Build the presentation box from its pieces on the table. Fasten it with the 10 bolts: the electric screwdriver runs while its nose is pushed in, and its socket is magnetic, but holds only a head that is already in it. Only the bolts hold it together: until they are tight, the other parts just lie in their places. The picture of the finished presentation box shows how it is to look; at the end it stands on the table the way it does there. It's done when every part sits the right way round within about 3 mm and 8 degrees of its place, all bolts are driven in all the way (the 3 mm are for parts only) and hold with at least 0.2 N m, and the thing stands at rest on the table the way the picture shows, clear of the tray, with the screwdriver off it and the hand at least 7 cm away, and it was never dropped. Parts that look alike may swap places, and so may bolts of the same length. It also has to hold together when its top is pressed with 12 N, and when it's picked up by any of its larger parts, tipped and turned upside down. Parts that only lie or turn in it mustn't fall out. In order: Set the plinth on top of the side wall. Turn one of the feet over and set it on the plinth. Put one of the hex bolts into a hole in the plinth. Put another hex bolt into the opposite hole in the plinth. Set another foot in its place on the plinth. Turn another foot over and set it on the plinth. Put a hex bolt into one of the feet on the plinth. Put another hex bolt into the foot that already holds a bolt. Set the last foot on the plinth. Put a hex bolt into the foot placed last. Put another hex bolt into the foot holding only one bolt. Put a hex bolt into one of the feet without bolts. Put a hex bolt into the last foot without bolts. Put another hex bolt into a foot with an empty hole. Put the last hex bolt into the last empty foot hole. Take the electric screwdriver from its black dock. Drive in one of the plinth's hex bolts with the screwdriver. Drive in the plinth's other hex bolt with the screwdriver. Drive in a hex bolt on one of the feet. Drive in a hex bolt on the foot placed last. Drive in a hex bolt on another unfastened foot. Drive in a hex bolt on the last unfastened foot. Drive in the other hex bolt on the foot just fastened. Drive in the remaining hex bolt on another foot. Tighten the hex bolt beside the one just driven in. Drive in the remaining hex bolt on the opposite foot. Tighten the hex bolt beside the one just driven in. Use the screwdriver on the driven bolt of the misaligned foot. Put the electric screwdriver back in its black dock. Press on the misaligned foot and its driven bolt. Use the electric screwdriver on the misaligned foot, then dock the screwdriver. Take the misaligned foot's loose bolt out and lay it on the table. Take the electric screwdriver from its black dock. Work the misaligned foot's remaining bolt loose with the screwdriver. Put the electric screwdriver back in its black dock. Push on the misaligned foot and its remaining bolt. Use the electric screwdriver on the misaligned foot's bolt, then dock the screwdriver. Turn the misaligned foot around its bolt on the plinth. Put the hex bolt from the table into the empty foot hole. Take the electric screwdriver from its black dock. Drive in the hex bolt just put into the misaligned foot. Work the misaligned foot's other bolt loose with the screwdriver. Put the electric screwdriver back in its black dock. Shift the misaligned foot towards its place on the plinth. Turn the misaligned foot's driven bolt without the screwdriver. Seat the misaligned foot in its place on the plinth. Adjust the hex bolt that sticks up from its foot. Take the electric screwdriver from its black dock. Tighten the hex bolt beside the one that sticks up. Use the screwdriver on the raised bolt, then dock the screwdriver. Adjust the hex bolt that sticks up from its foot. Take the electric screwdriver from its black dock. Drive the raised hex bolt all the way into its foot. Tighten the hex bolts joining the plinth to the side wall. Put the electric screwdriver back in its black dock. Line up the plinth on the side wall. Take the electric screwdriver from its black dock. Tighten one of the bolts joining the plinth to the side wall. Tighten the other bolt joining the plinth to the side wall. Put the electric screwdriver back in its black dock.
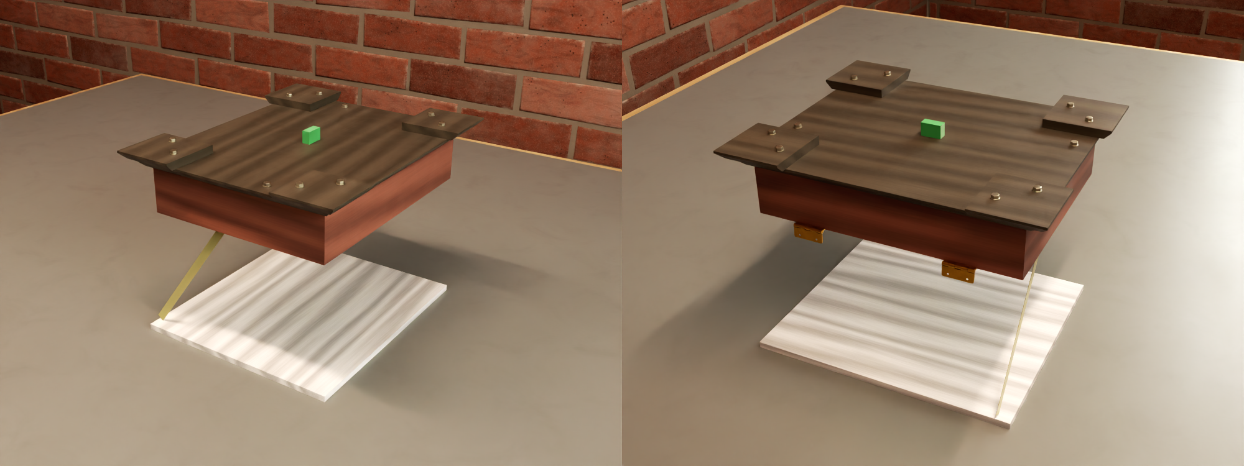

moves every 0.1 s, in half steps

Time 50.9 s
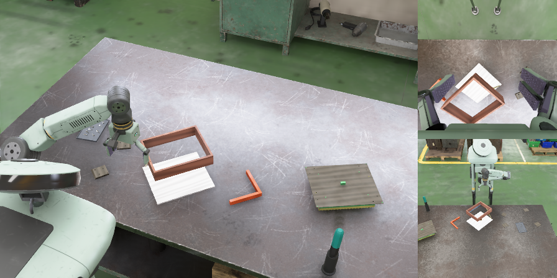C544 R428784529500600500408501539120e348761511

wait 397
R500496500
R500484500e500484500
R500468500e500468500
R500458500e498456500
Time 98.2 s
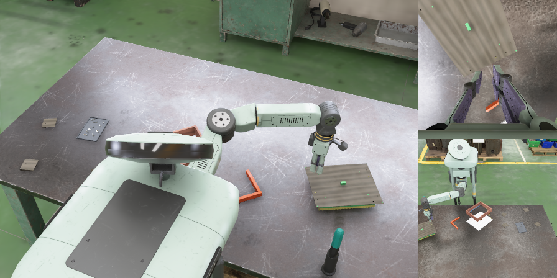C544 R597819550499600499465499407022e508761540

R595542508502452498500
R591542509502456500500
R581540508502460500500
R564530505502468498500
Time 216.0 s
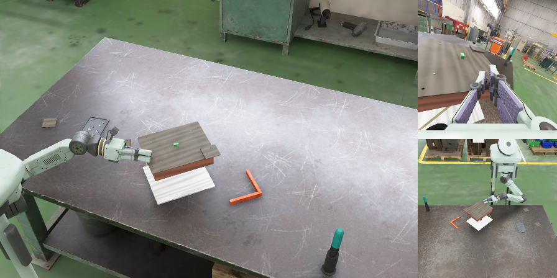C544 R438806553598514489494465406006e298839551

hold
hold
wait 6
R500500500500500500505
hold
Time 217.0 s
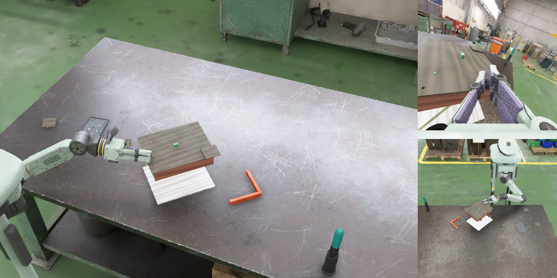C544 R438806553598514489494465406009e298840551

hold
hold
hold
hold
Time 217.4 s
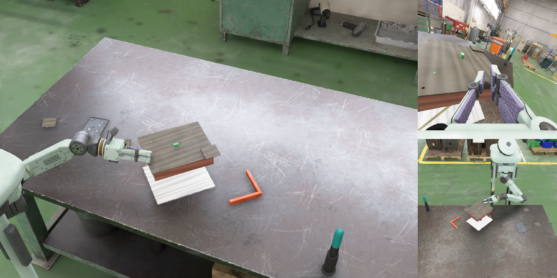C544 R438806553598514489494465406011e298840551

hold
hold
hold
hold
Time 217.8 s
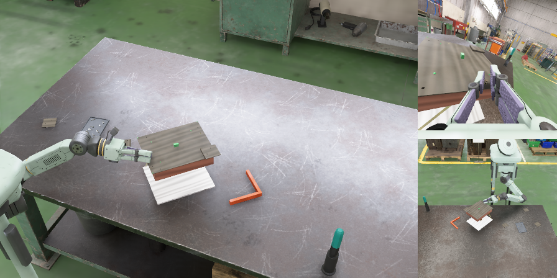C544 R438806553598514489494465406011e298840551

hold
hold
hold
hold
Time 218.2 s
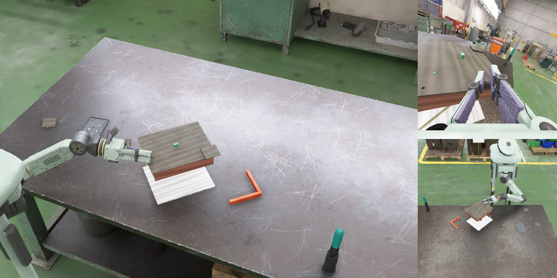C544 R438806553598514489494465406011e298840551

hold
hold
hold
hold
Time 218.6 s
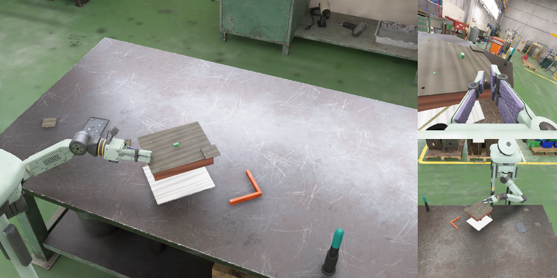C544 R438806553598514489494465406011e298840551

hold
hold
hold
hold
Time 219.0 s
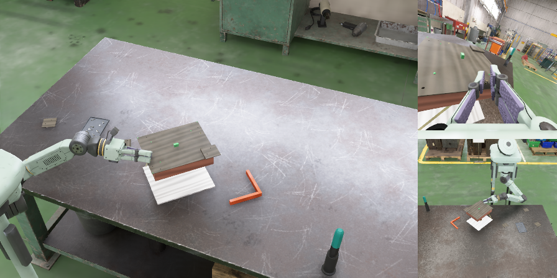C544 R438806553598514489494465406011e298840551

hold
hold
hold
hold
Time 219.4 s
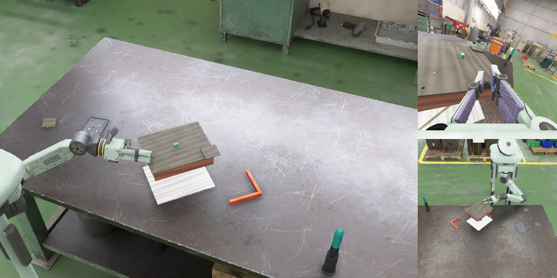C544 R438806553598514489494465406011e298840551

hold
hold
hold
hold
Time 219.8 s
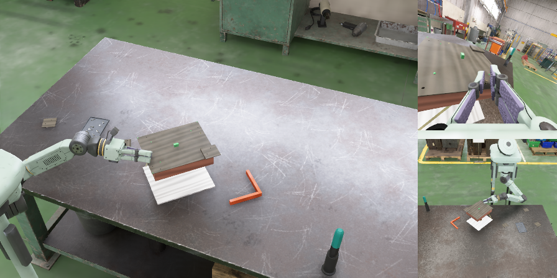C544 R438806553598514489494465406011e298840551

hold
hold
hold
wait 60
R500498500
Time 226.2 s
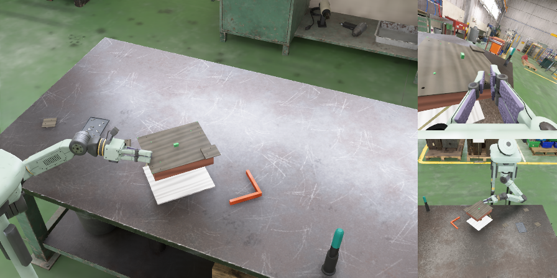C544 R438806553598514489494465406011e298840551

R500492500
R498482502
R493472507497498505500
R485468517490496510504
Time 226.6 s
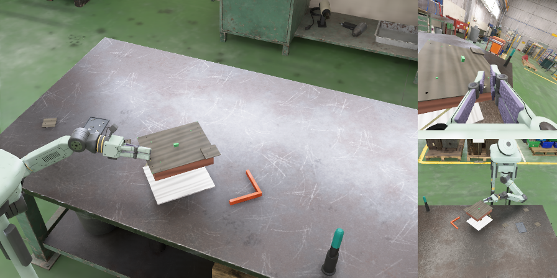C544 R438803553598515489495464407011e298837553

R469472534481496518500
R456478550472492523500
R442488567465488530497
R436496574459486535500
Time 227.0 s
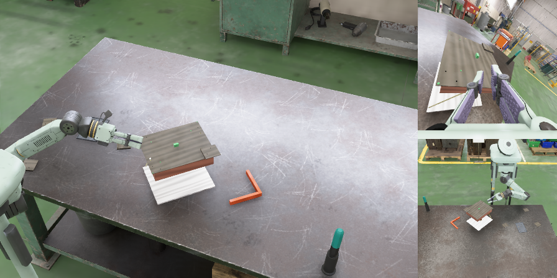C544 R428798565595531491510445417012e293826557

R430500579456482538500
R428502579456478540500
R428504577460476539500
R428506579460474541500
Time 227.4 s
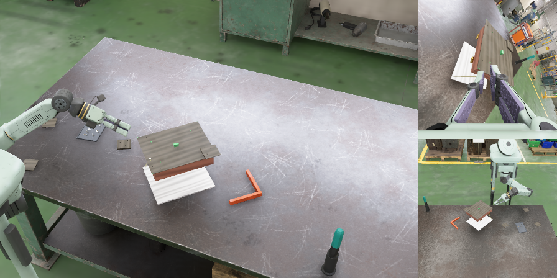C544 R413799581584554491539430440012e286810559

R430512577462472539500
R434522574464468539500
R434536574466464540500
R439548567470462540500
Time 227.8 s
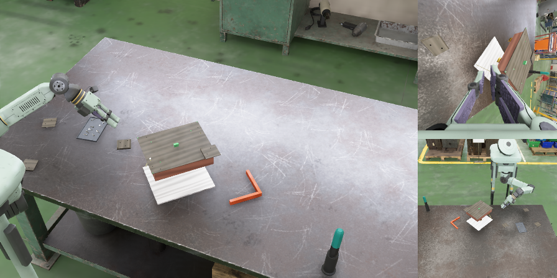C544 R399804597568573493568433470012e284795560

R440560563472460539500
R441566561474458539500
R441570561476456539500
R443568560480456538500
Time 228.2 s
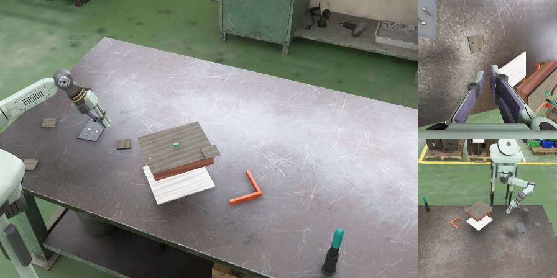C544 R387818609548588495588452505012e286785561

R443570560482454538500
R444570562484452539500
R444570562488450539500
R446568562492450536500
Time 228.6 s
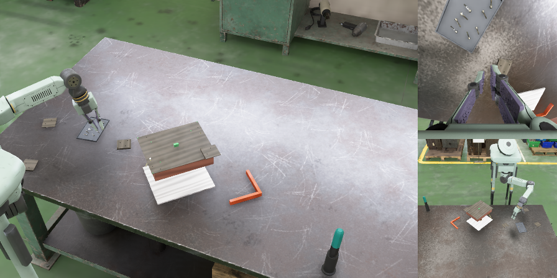C544 R376832622524597497589479540012e292779564

R447568558496452535500
R452564553498456533500
R461554543500464526500
R471542533501472520500
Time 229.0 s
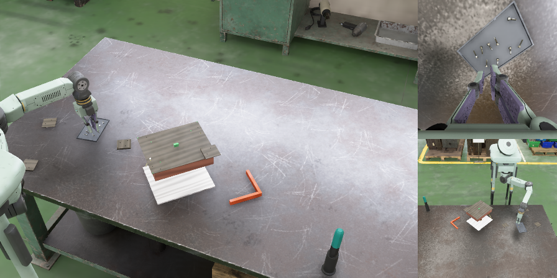C544 R366844633504600499576498565012e300778568

R483528519502484512500
R493516509501494506500
hold
hold
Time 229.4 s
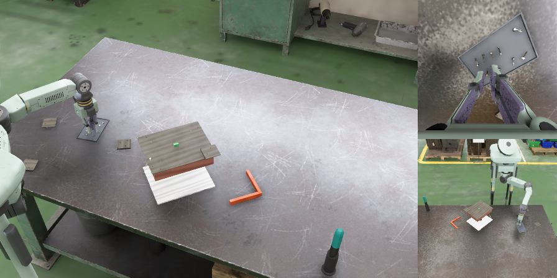C544 R365847635500600499573501568012e303779569

hold
hold
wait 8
R500502500500500500503
R498506500
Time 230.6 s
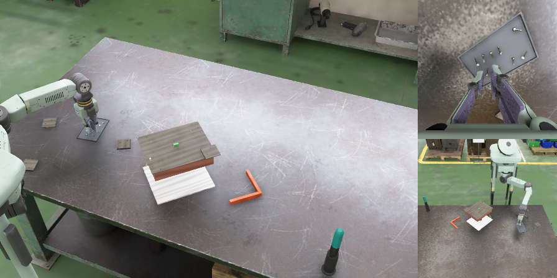C544 R365848635500600500573500568015e303779569

R498510500500500500496
R500516498
R502518498
R500518498
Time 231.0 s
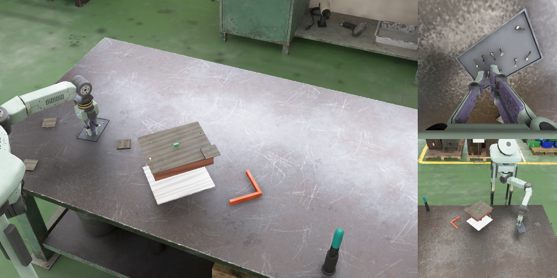C544 R365851634500600500573500568010e303780569

R500514500
R500510500500498500500
R502508500
R502506500
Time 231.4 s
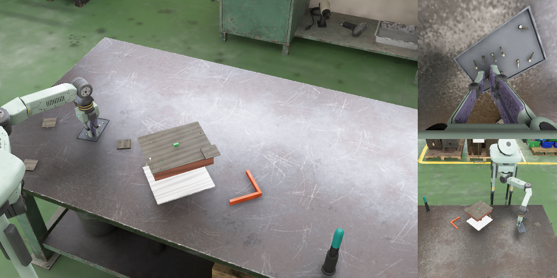C544 R365853634500600500572500569010e303781569

R500504500
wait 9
R500504500500500500495
R500504500500500500495
R500504500500500500495
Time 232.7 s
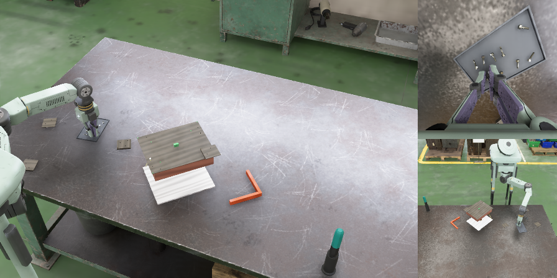C544 R365853634500600500572500569006e302782569

R500498500
hold
R500504500
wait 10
R500502500
R500498500
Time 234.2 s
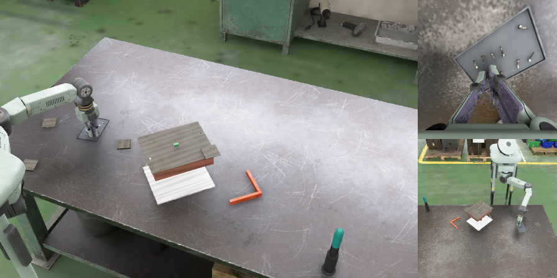C544 R365853634500600500572500569006e302782569

R501492504
R500486512
R498486525
R496492537
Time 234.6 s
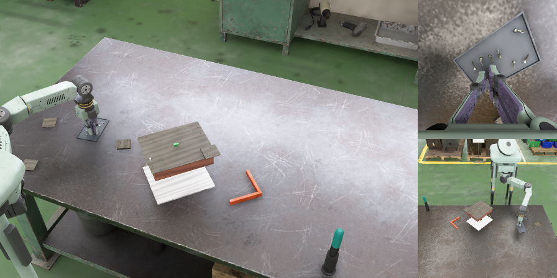C544 R365851637500600500572500569006e304781570

R496496547
R495500552
R495500554
R494504550
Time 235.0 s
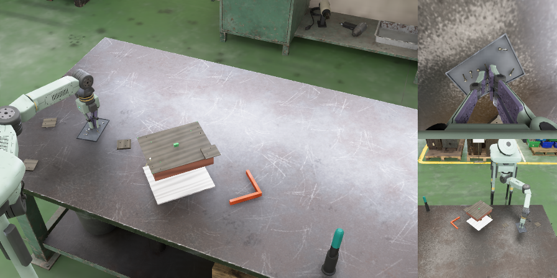C544 R364850647500600499572500569006e313783572

R497506543
R499510529
R499510516
R499510508
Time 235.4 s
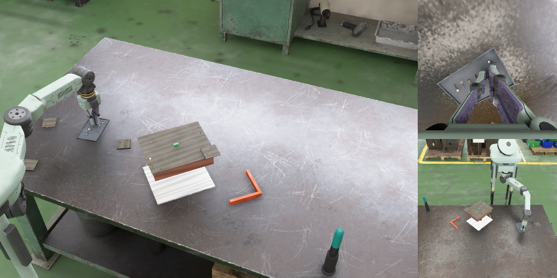C544 R363852653500600499572500569006e320785574

hold
R502504500
hold
hold
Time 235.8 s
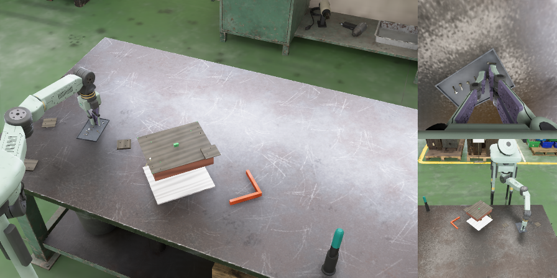C544 R363853654500600500572500569006e320785574

hold
R500500500500500500505
hold
hold
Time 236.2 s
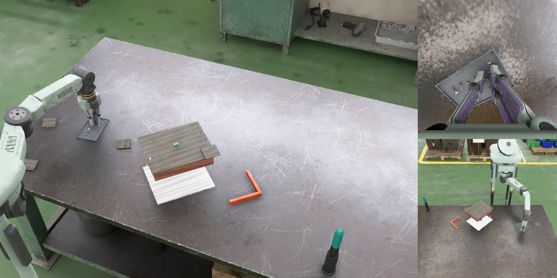C544 R363853654500600500572500569011e320785574

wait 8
R500498500
R500492500
R500484500500504500500
R500474500500512500500
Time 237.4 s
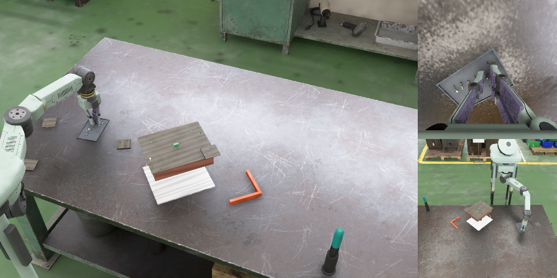C544 R363851654500600500573500568011e320785574

R500470500500522500504
R500474500500536500500
R502482500500548500500
R502492498500560500497
